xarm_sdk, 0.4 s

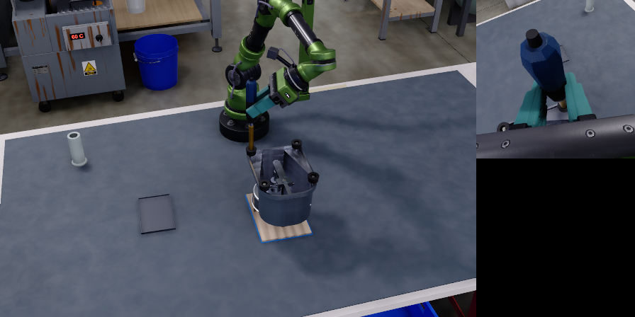R 380 -75 339, -20 -75 -63, -97 26 0, 28. Camera 1641 -423 1209, -76 19 -62, 25 97 -2
arm.set_servo_cartesian([380.0, -74.6, 338.8, 179.7, -51.2, -104.6])
arm.set_gripper_position(249)

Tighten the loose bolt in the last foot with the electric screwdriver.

arm.set_servo_cartesian([379.9, -74.2, 334.0, 179.8, -50.8, -104.7])
arm.set_gripper_position(3)
